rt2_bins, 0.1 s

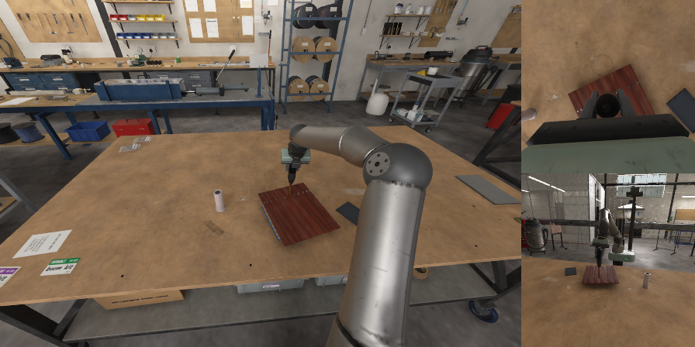R 711 -63 960, 42 -5 -91, -12 -99 1, 33. Base. Camera 19 142 1457, 80 -7 -60, -9 -100 0

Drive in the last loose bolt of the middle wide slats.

0 128 128 128 128 128 128 252 128 128 128
